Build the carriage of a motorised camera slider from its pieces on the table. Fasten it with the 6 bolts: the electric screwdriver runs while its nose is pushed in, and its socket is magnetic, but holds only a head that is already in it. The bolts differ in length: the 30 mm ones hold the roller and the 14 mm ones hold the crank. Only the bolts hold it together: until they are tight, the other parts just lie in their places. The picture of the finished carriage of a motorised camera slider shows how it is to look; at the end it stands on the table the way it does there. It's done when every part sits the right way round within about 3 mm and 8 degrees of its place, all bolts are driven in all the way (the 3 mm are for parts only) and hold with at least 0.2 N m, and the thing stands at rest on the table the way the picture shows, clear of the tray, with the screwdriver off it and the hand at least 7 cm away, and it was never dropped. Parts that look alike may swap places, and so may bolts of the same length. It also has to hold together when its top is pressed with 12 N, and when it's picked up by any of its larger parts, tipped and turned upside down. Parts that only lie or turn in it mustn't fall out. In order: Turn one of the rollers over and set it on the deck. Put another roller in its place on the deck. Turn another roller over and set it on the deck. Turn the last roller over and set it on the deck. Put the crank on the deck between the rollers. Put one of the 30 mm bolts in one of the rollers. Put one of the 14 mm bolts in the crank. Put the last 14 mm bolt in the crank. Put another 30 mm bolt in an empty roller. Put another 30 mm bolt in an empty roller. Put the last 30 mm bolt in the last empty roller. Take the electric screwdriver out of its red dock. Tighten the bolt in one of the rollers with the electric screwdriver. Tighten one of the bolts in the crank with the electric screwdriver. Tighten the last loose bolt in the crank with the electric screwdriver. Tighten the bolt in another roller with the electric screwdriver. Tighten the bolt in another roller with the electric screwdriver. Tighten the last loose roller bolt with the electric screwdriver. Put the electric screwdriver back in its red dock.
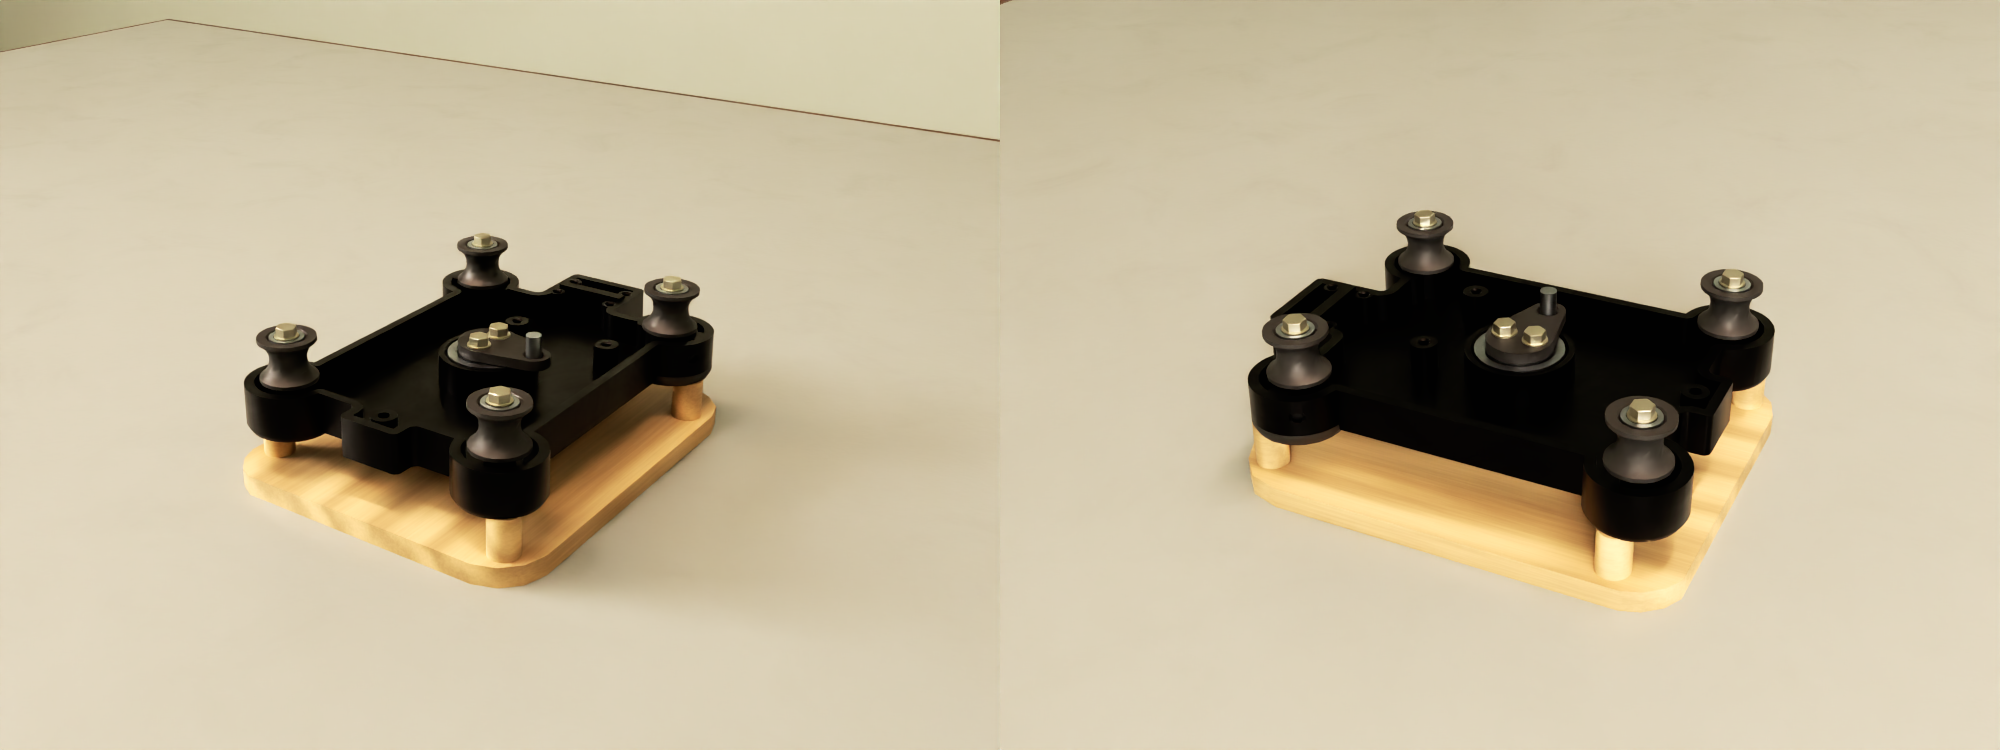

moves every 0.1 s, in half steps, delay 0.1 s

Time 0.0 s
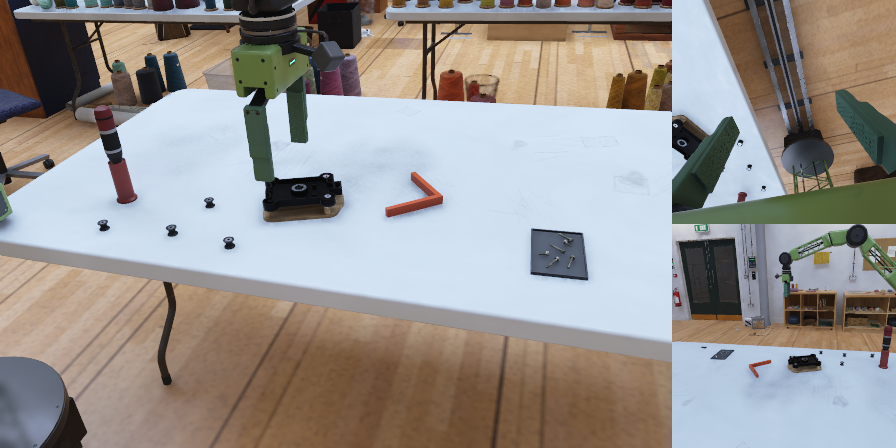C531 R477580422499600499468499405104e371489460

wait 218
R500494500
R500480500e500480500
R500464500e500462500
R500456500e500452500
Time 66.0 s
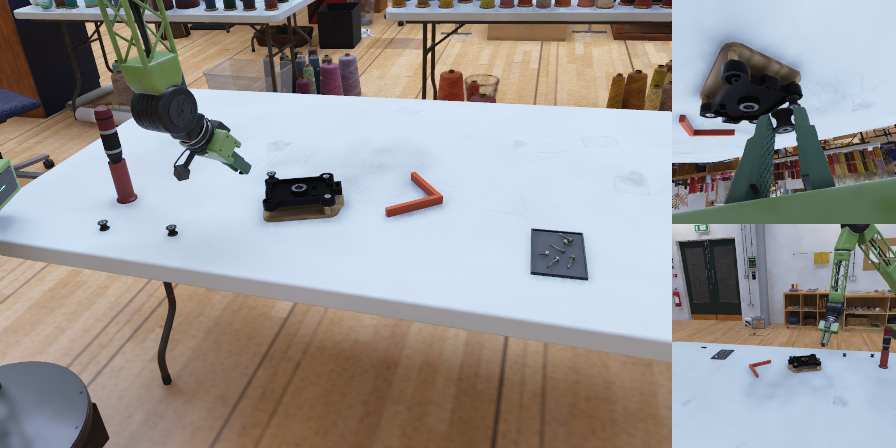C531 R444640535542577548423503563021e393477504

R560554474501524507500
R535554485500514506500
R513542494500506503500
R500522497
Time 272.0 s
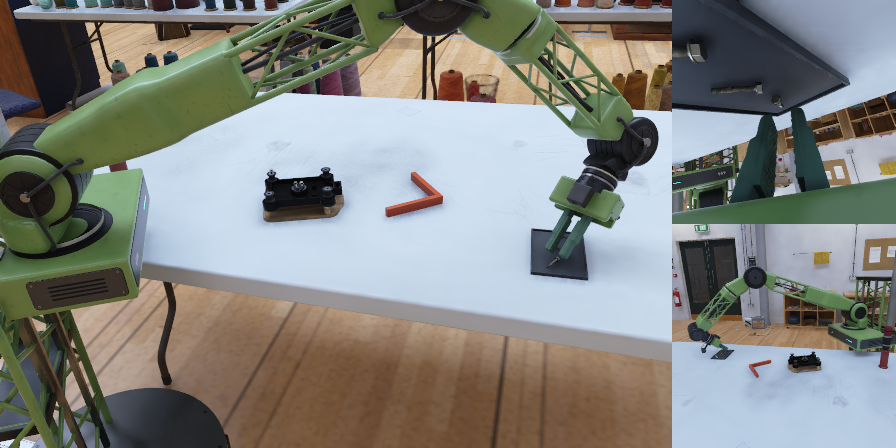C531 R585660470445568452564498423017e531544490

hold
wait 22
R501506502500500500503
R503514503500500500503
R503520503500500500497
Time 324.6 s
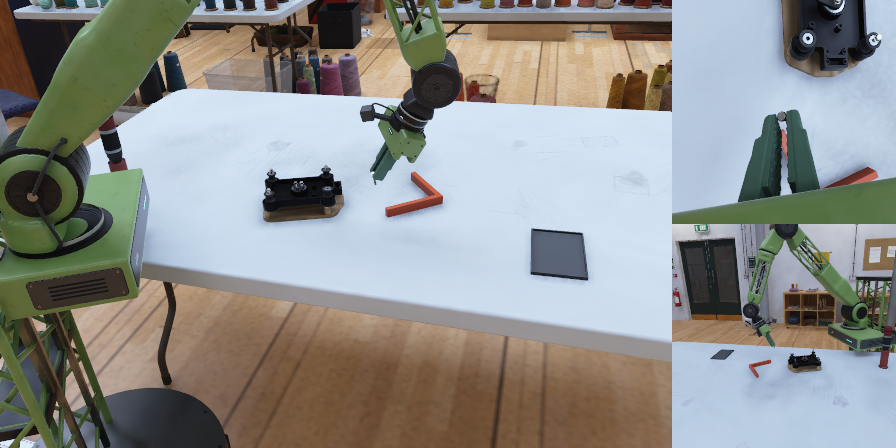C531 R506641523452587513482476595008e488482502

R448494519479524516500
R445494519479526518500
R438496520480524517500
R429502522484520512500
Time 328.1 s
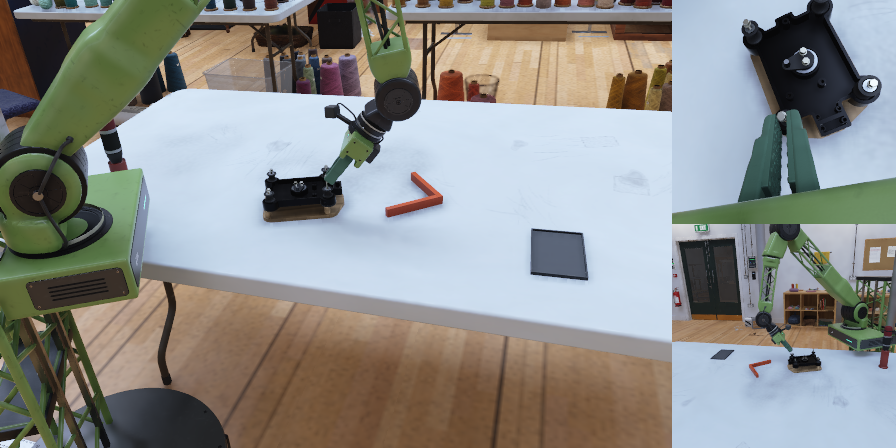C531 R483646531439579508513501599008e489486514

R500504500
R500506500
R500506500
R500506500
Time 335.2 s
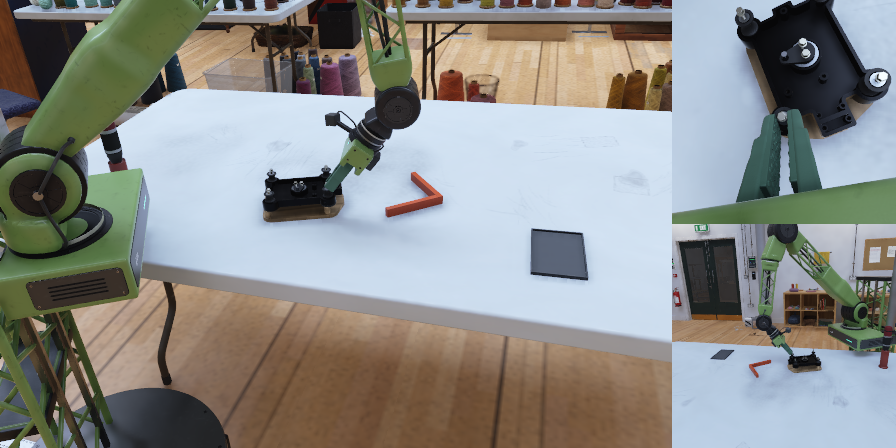C531 R483650531439579508513501599017e491490515

hold
R502496499
R504486499
R504474499500502500540
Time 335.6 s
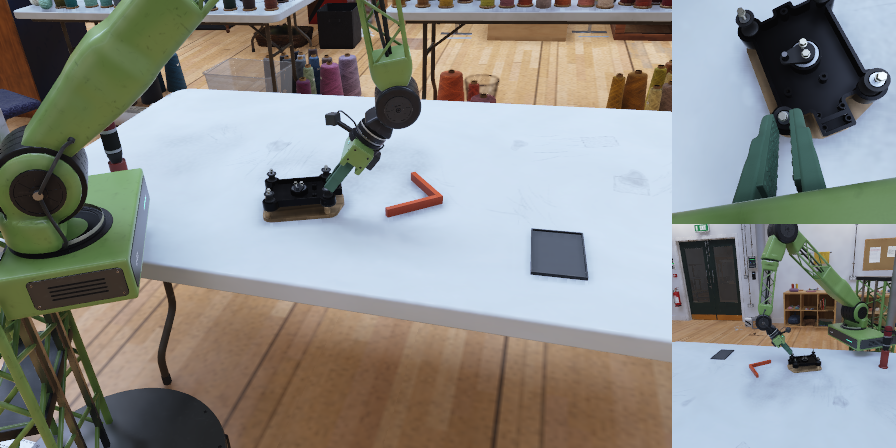C531 R483649531439579508513501599013e491489514

R503460500502502499540
R498456501502502499540
R491462502500500500533
R490476504
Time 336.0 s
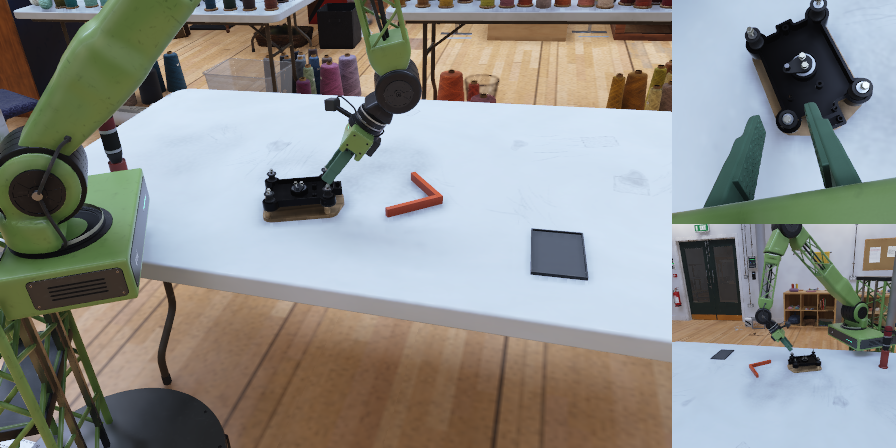C531 R483641531440579509514500599055e485482512

hold
R497498500
hold
hold
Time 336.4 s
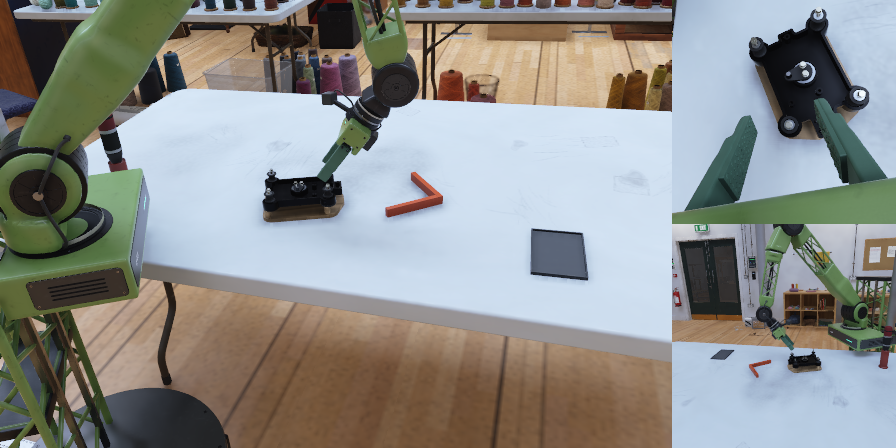C531 R482639531440579509514500599060e483481512

hold
hold
hold
hold
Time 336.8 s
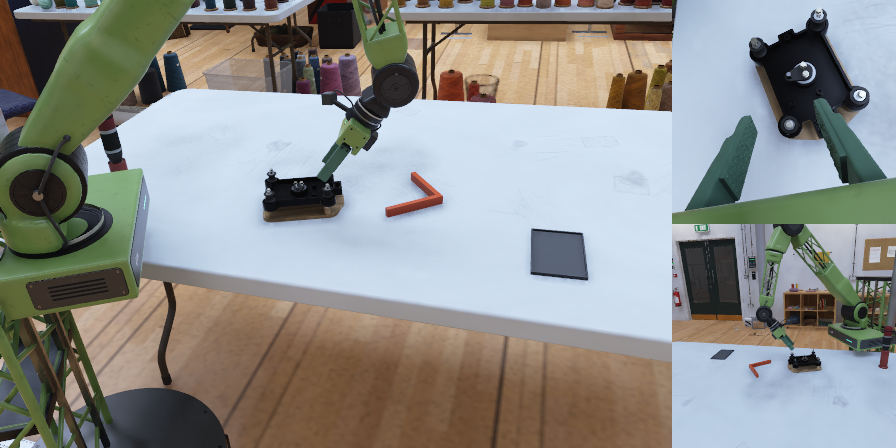C531 R482639531439579509514500599060e484481512

hold
hold
hold
B501500502
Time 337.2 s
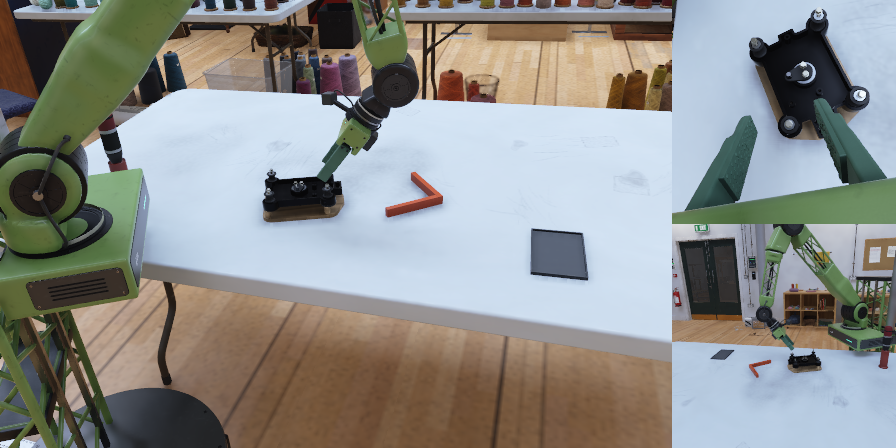C531 R482639531439579509514500599060e484481512

B502499505
B504497509
B506497513
B508496518
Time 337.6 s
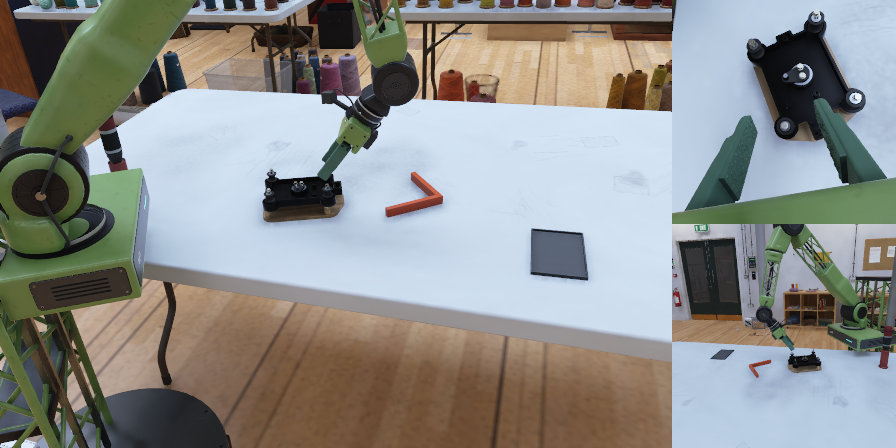C531 R482639533439579507512500599060e484481514

B509494522
B511492525
B514491529
B516490533
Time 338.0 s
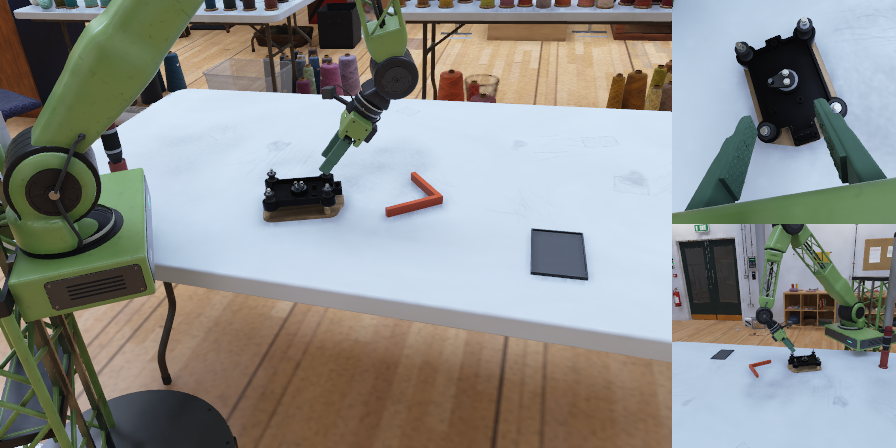C531 R482639540439579503505500600060e485481520

B518487537
B519485540
B521483543
B523480546
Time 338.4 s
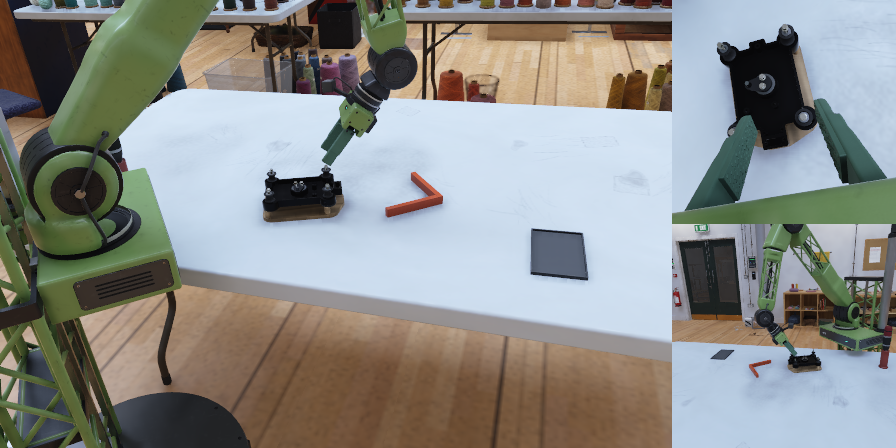C531 R482639552439579495492500600060e488481534

B526476550
B527473553
B528470556
B529467558
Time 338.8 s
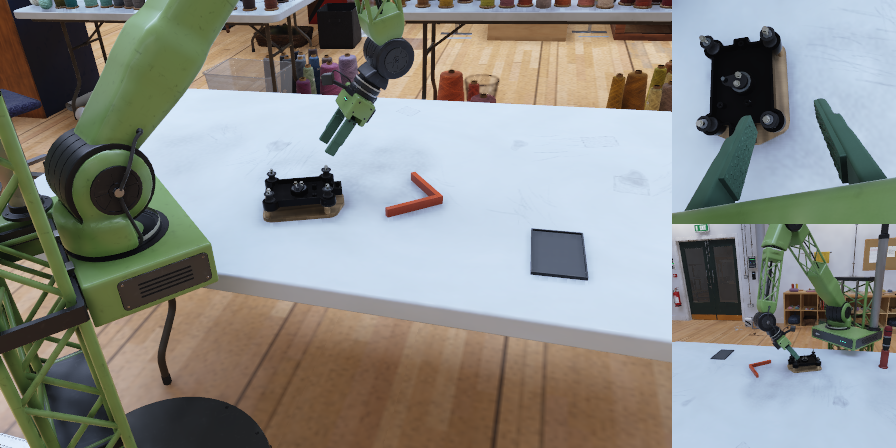C531 R482640562440579487479500598060e490481543

B530462560
B530458563
B530454565
B530450567
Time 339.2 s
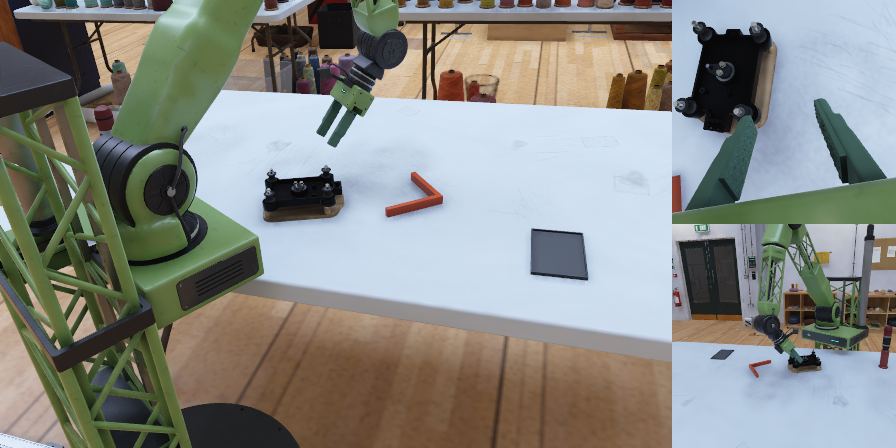C531 R481639571444579476461500592060e493481555

B528446568
B526442570
B525439571
B522436573
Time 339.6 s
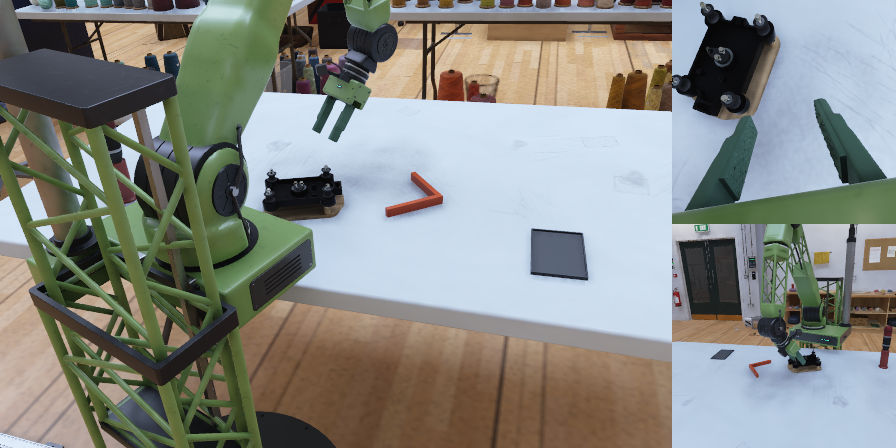C531 R480639577451579463441500580060e495481564

B518433573
B515431574
B511429574
B507428574
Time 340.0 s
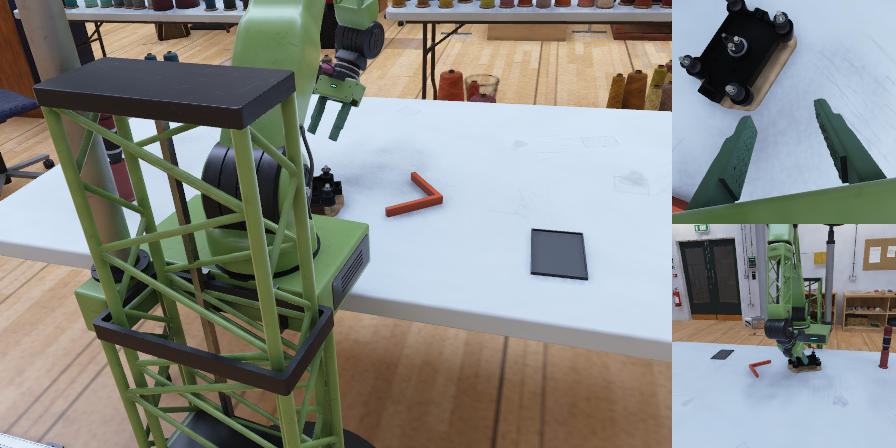C531 R479640574460579453424500565060e496481565

B504428574
B500428574
B495429574
B491431573
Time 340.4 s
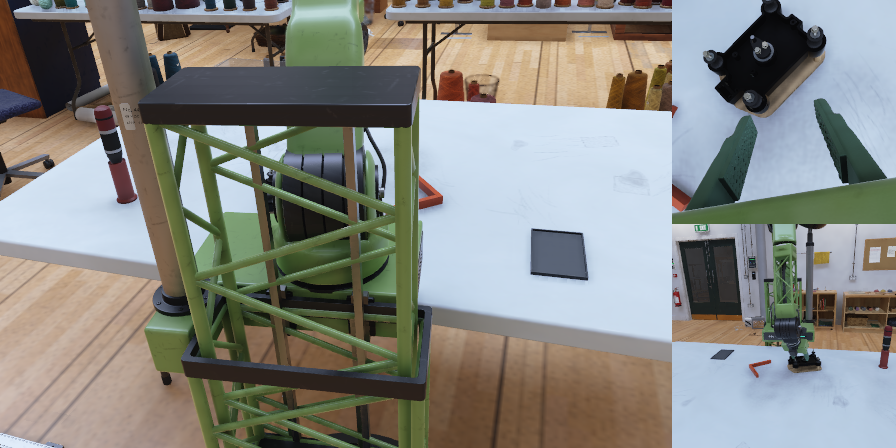C531 R477639566470579447413500549060e496481561

B488434571
B485437570
B482440569
B480443568
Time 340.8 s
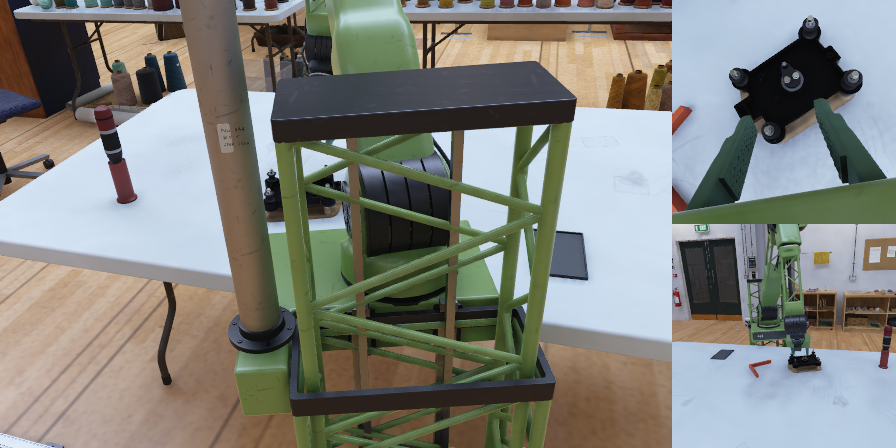C531 R475639551482579441404500529060e494481551

B478447566
B476451563
B476455561
B476459559
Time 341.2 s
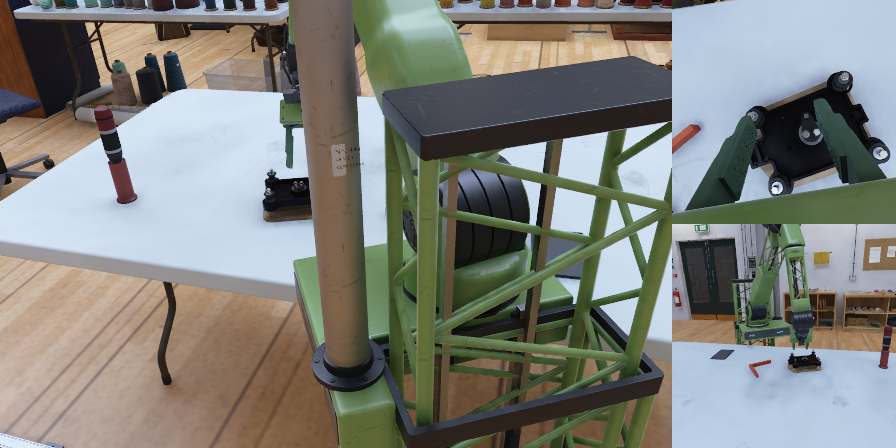C531 R473639532494579439401500510060e492481537

B476464556
B476468554
B477471551
B478474548
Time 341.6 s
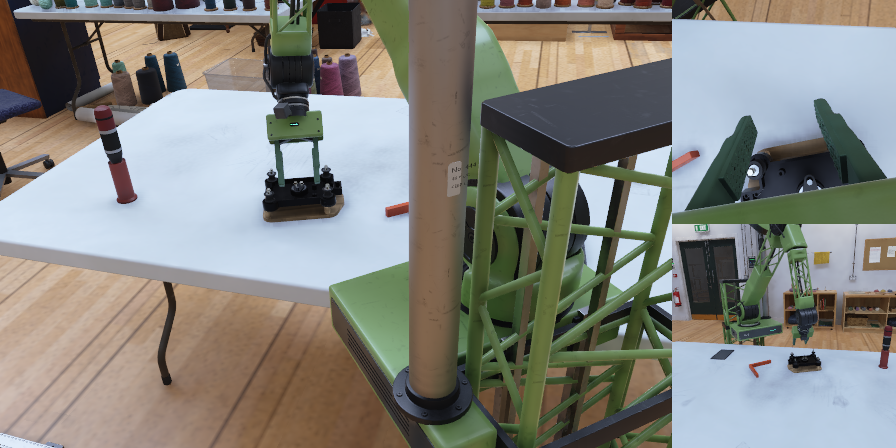C531 R470639513504579439400500493060e489481521

B479478544
B481481541
B483483537
B484486534
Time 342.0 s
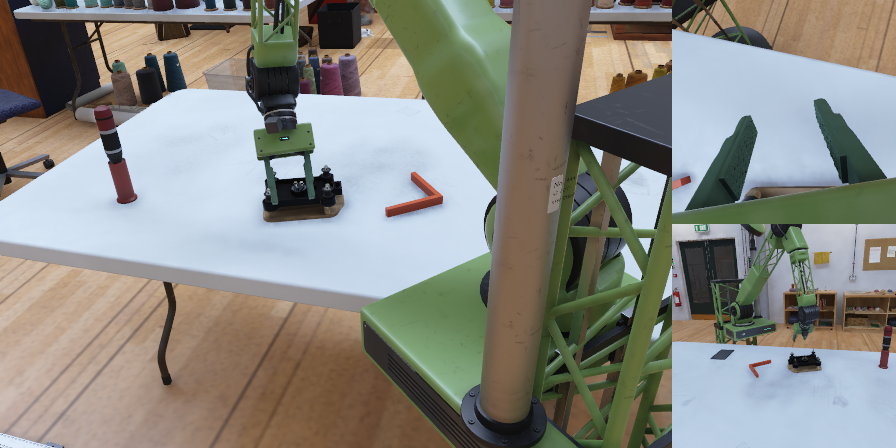C531 R469639497512579440402500480060e487481506

B485489530
B488490527
B490492523
B491494519
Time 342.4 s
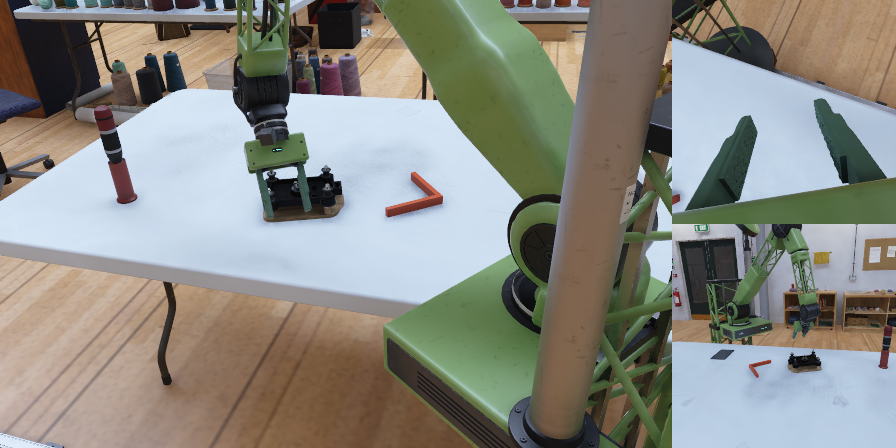C531 R468640484518579442404500471060e484481494

B493495515
B495497510
B497498506
hold
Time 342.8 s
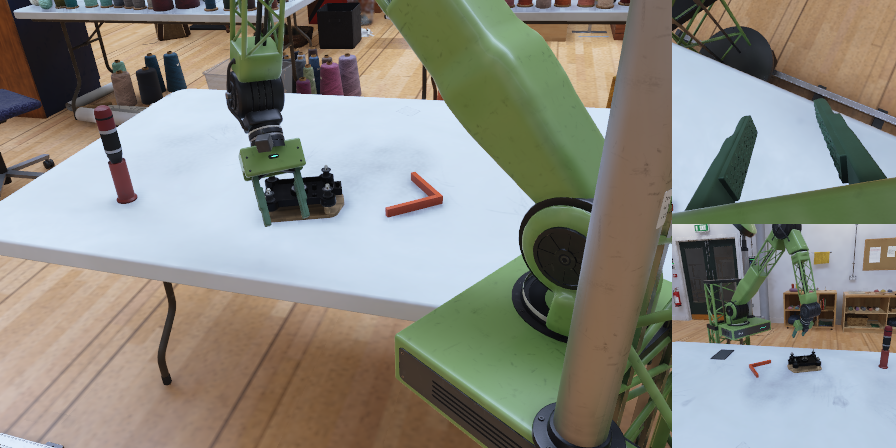C531 R467639479520579442405500468060e484481490

hold
hold
hold
hold
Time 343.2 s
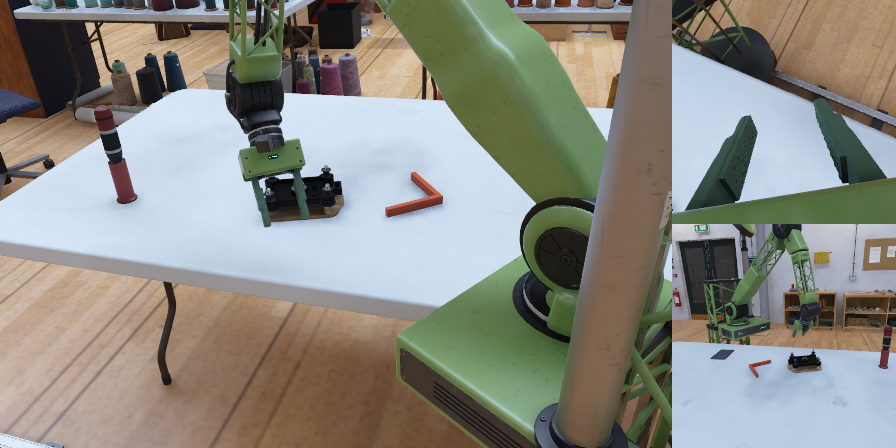C531 R468639479520579442405500468060e484481490

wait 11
R498494507501502502500
R496482517504504505500
R495466528509508511500
R493454538513514515500
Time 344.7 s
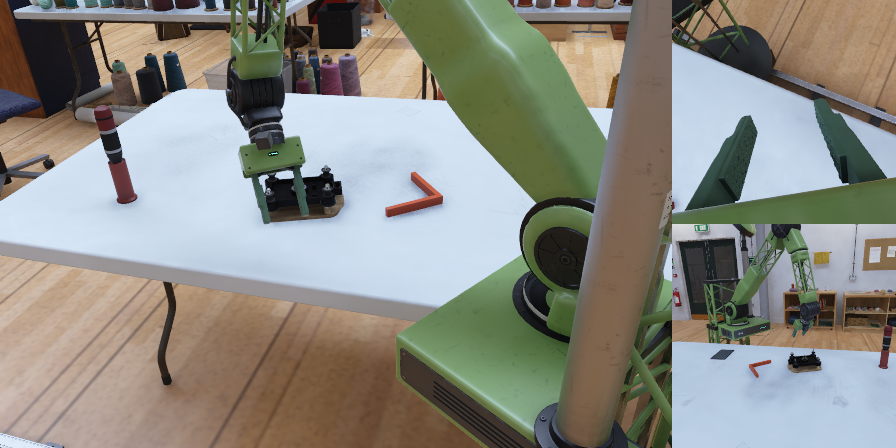C531 R467638481518580443405499469060e486479489

R491450542514520519500
R491454542517524522500
R492458539518526521500
R493460538520526520500
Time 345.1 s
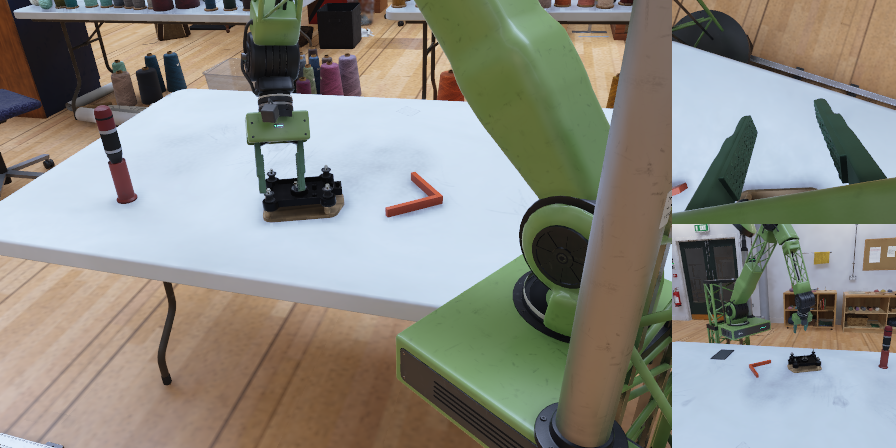C531 R465628490499587451402489482060e500468485

R492462539520526520500
R493458538521526519500
R493456541523526517500
R493458541523526514500
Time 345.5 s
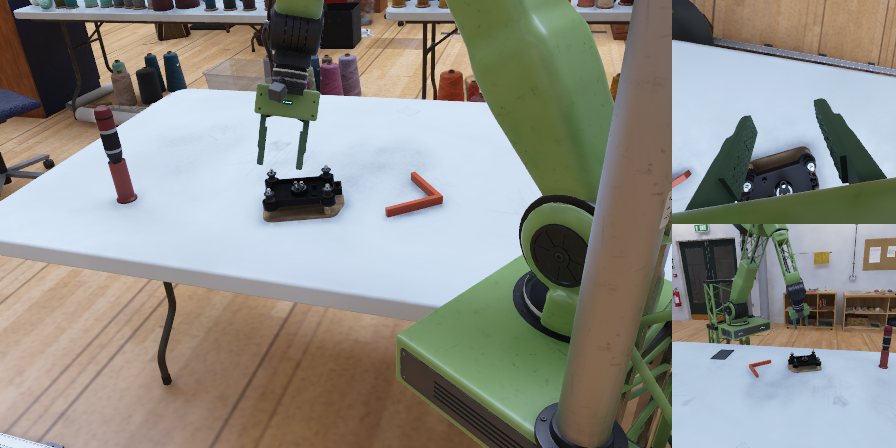C531 R464619498478592467403476498060e512459478

R491460542523526514500
R488456545525526513500
R485454547526526512500
R480454550528524510500
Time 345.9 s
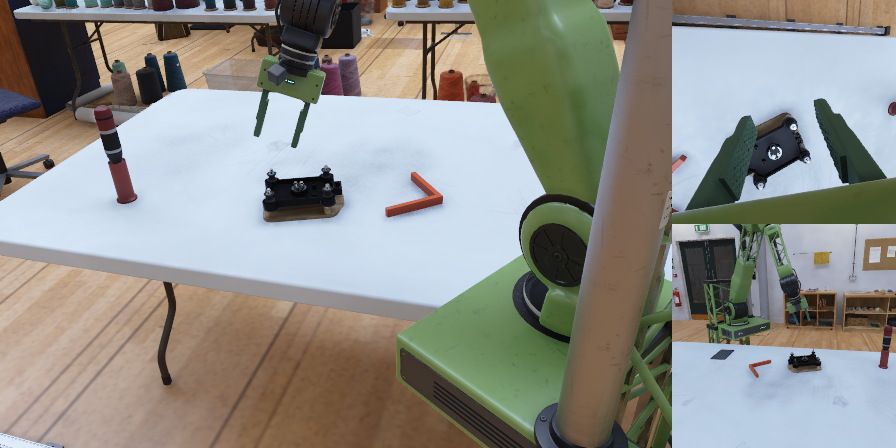C531 R461608509463592492408464513060e523450467

R471458555528524508500
R462462560528526505500
R456468559527526503500
R452476555524524500500
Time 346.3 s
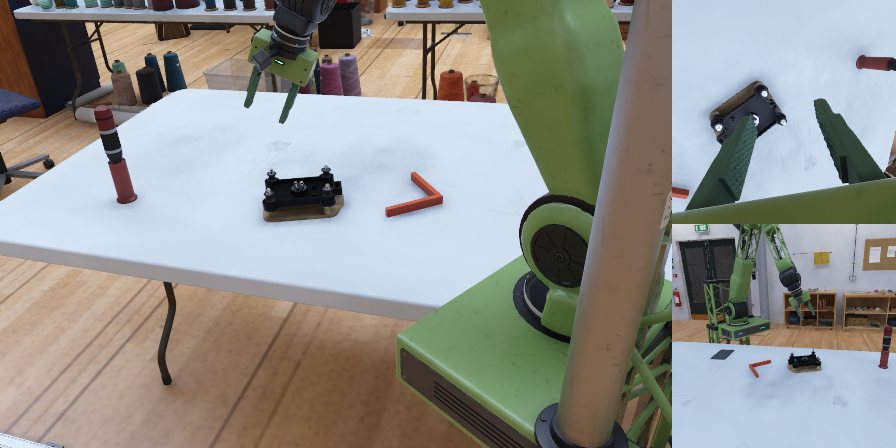C531 R456601519459590514412456521060e525448462

R452480552520522499500
R455486542517520498500
R459492535511516498500
R461496531509514498500
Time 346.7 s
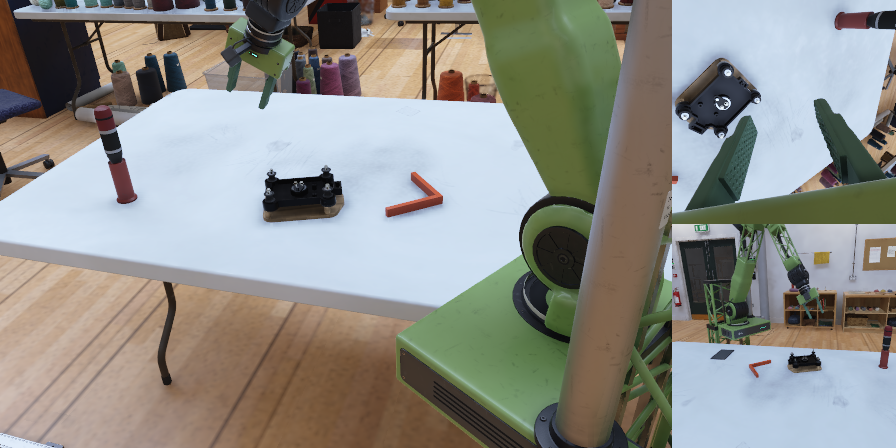C531 R447597530463587534416453528060e519449460

R461496531509514495500
R455496534509518495500
R444496546508524493500
R435500554508528491500
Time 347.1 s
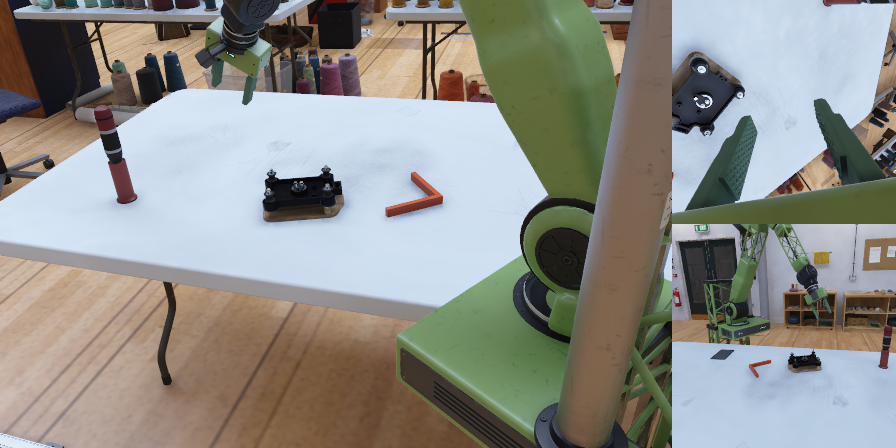C531 R438596537470585544419453535060e511452462

R427500556508532491500
R421498558503534492500
R419500557498536491500
R420502551493536492500
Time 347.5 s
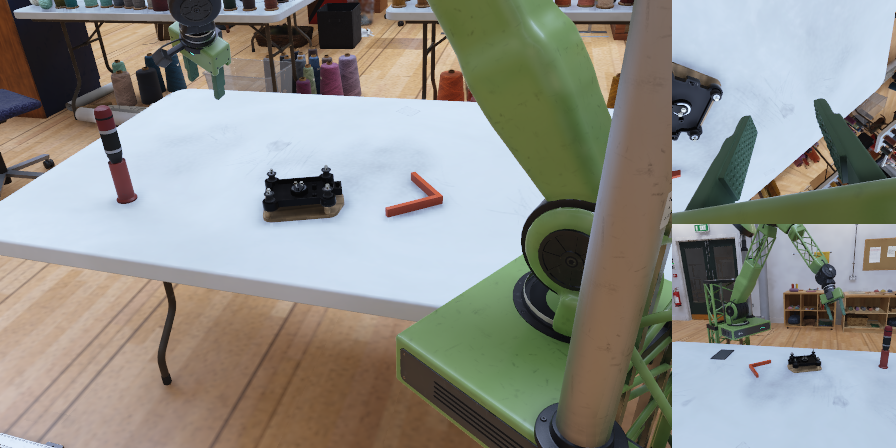C531 R421596551490585552427458554060e492464468

R419504544489534496500
R415506537483532499500
R413508528477528501500
R411512519473524502500
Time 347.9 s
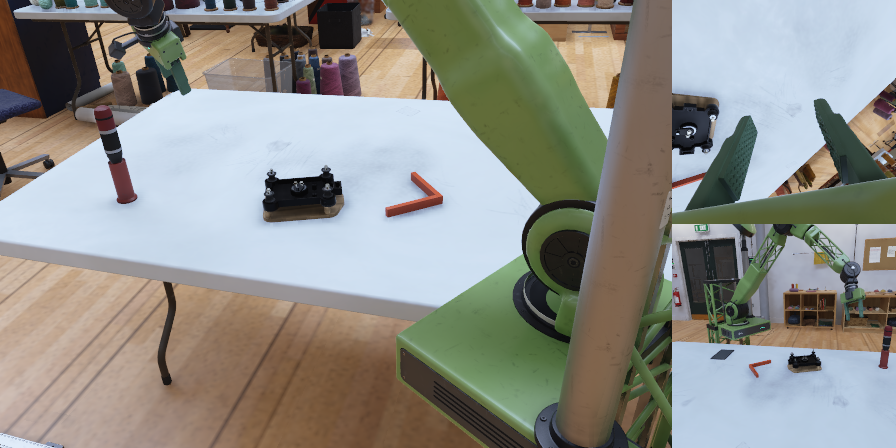C531 R405597559504589545440466573060e480474474

R413514512470520505500
R412516502468516506500
R415516494465510509500
R414518487467506510500
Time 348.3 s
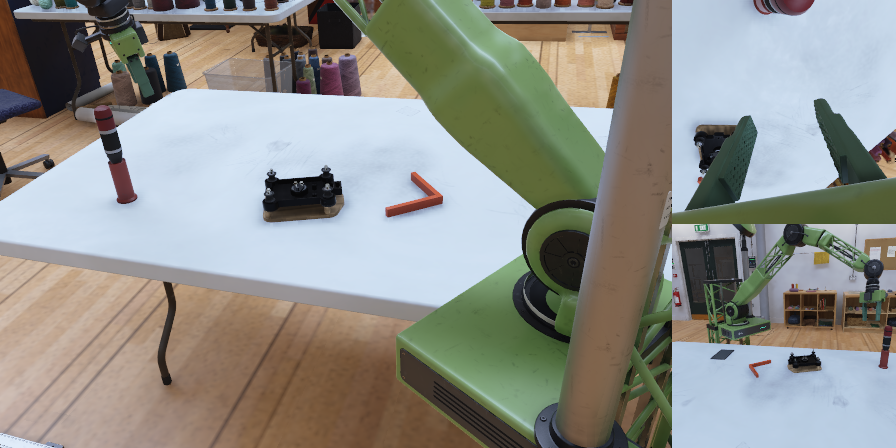C531 R386600561507597523454483587060e467490484

R413520488472502511500
R414526490479498510500
R439530494490498506500
R466530498
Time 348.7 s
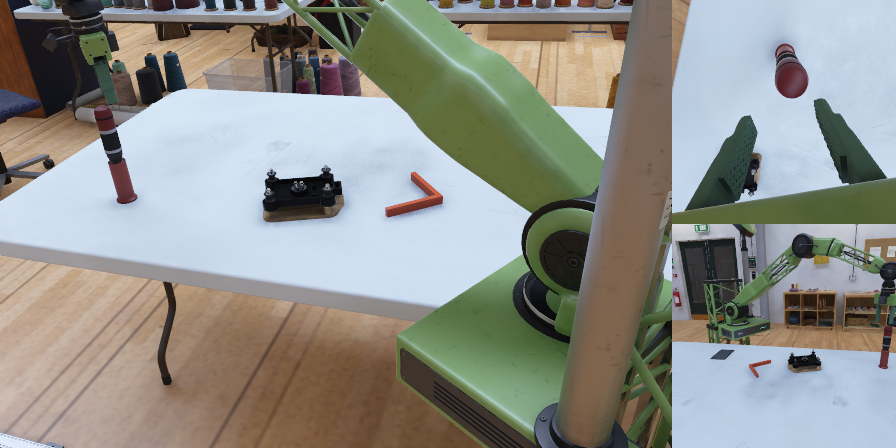C531 R368604559501600502456499590060e457507492

R489516499500500503500
R497508500
R501500502
hold
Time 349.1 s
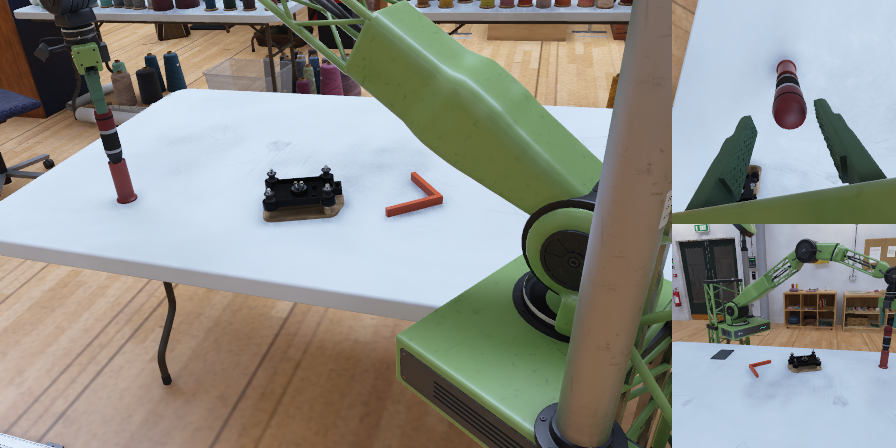C531 R363608558499600500456499590060e454512493

hold
hold
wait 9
R500502500500500500492
R498512504
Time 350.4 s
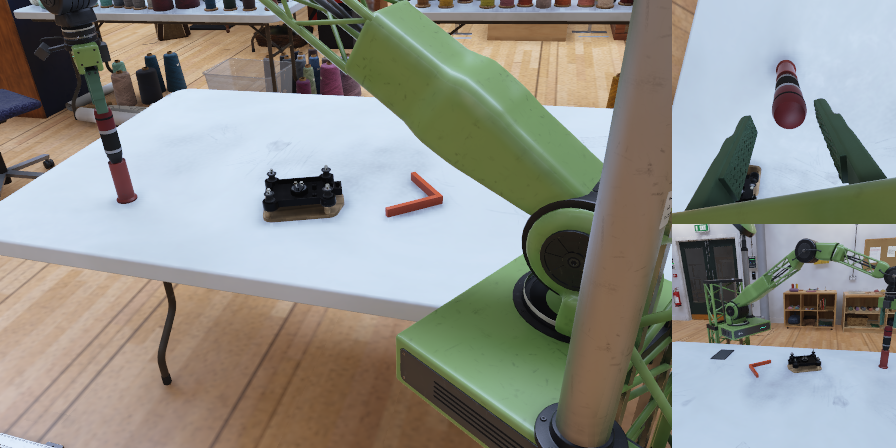C531 R363608558499600501456499590060e454511493

R498526507
R499546508
R501558507
R500562506
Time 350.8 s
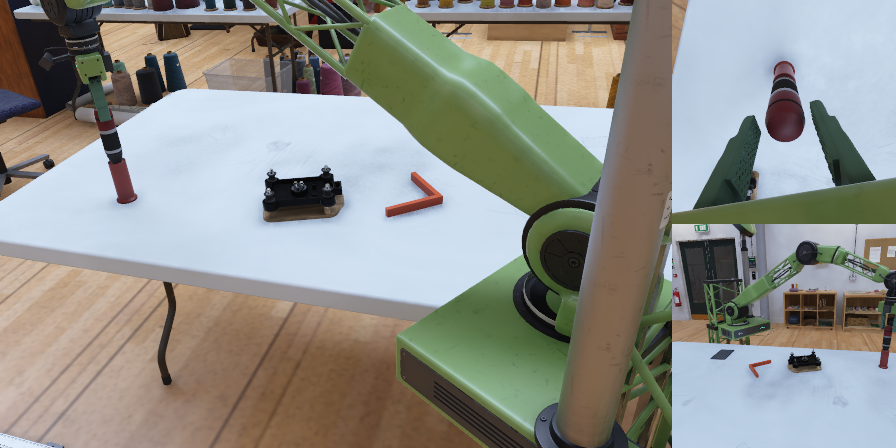C531 R363615560499600501456499590052e453514494

R498558501
R497542500
R499528498
R500516500
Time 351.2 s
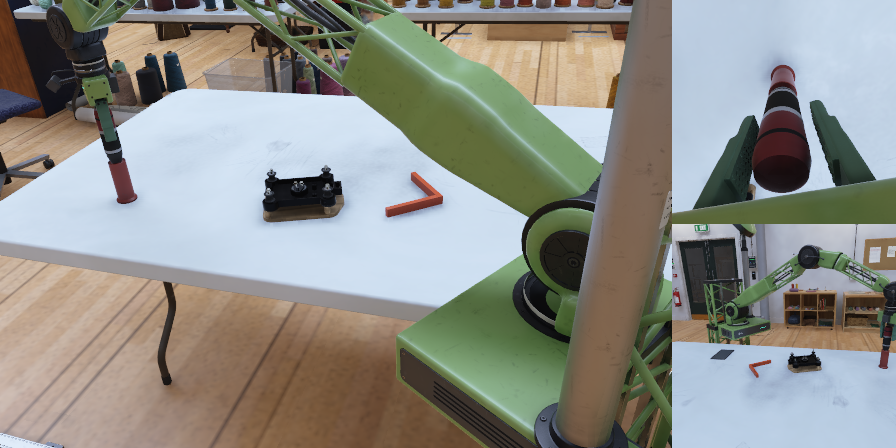C531 R363626560499600500456499590052e451519496

hold
hold
R500498500500500500460
R500500500500500500460
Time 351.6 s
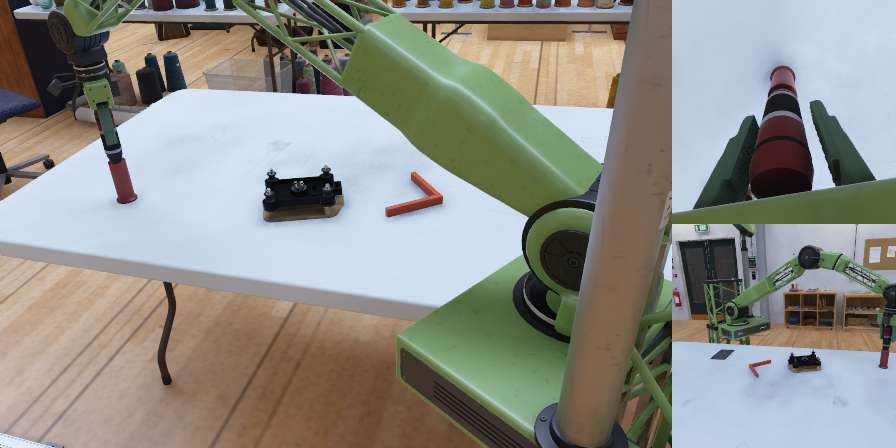C531 R363628560499600501456499590051e450520496

R500500500500500500460
R500500500500500500461
hold
hold
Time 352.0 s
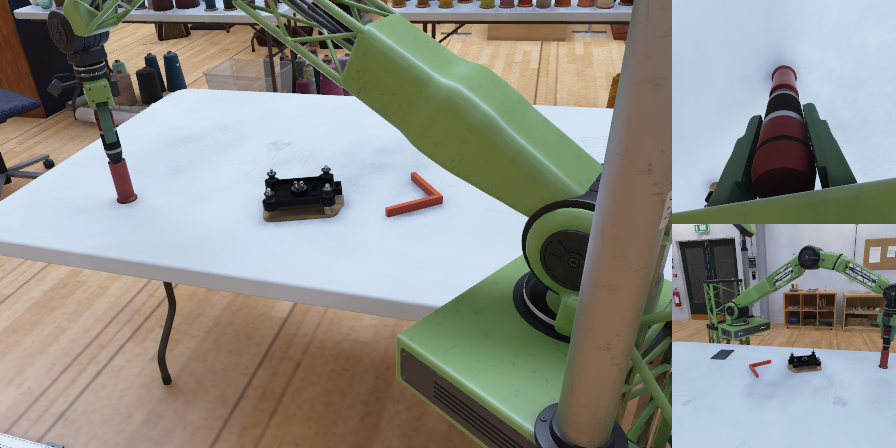C531 R363628560499600500456500590038e450520496

hold
hold
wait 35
R498496501
R498484501
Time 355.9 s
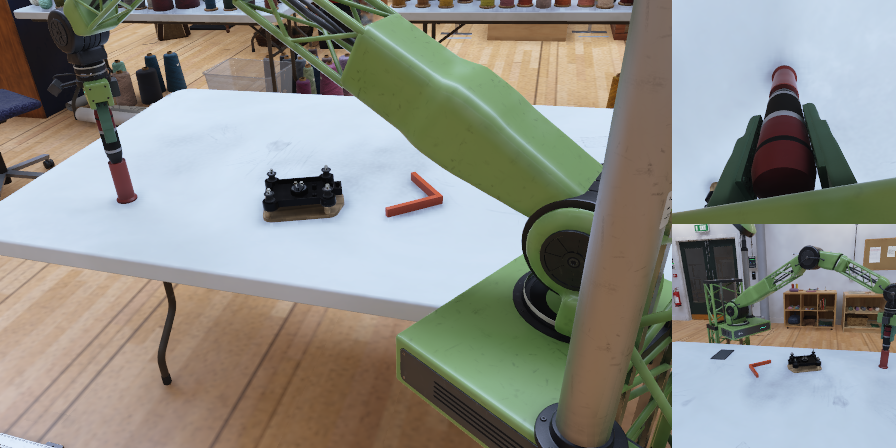C531 R363628560500600500456500590038e450520496

R498466501
R500438500
R502416499
R504402499
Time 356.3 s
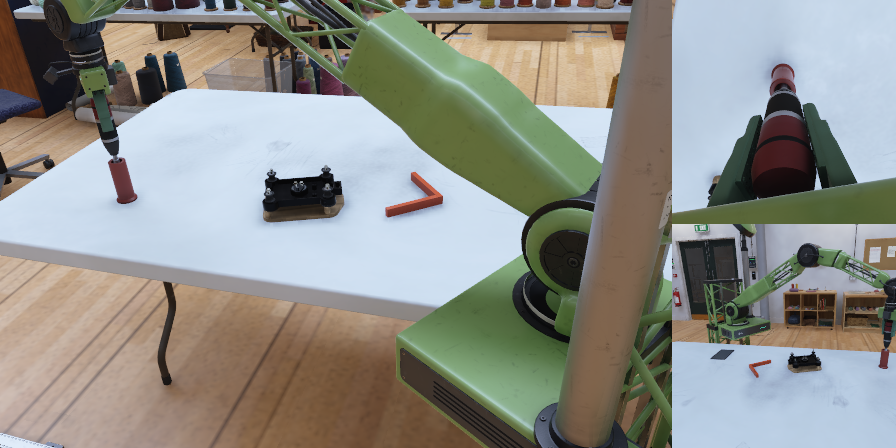C531 R363619560499600501456499590038e452517495

R510402499501504502500
R534422500501516502500
R560442498500528503500
R574464497498534501500
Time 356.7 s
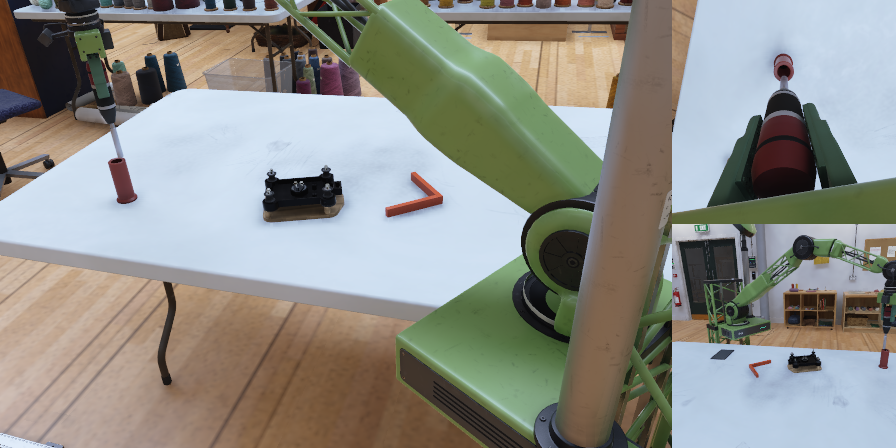C531 R368601560498600502464498593038e457507492

R578480496497536500500
R574492497499534498500
R567494498499530498500
R553494497499522498500
